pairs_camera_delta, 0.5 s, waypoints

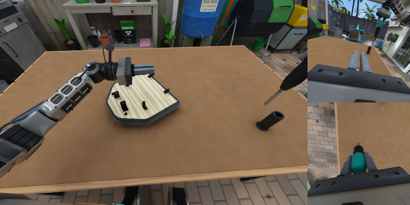R 399 -106 290, -1 64 77, -41 -70 58, 35. L -11 -127 452, 99 -8 7, 11 77 -63, 9. Base. Head 4 50. Camera 486, 0 -64 -77

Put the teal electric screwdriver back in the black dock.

R: position x=+88 y=+15 z=+13 rotation rx=+0.0 ry=+8.5 rz=+9.7 grip=-10 | L: position x=+0 y=+0 z=+0 grip=+1 | base forward=+0 left=+0 turn_left=+0.0 | head pan=-0.1 tilt=+0.0
